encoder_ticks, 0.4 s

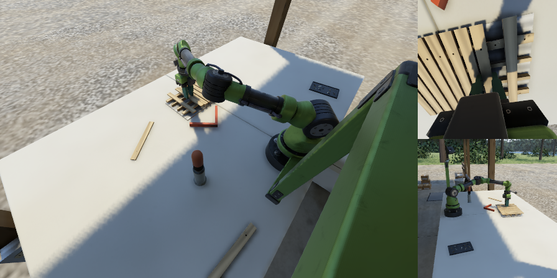R joints -35 76 -77 66 41 101 123, 548 29 803, 0 -1 -100, 4 100 -1, 22. Camera 29 445 1297, 40 -44 -80, -74 -67 0
1650,2914,1174,2795,2510,3200,3448,22

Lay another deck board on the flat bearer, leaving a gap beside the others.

1648,2915,1174,2797,2512,3198,3448,12
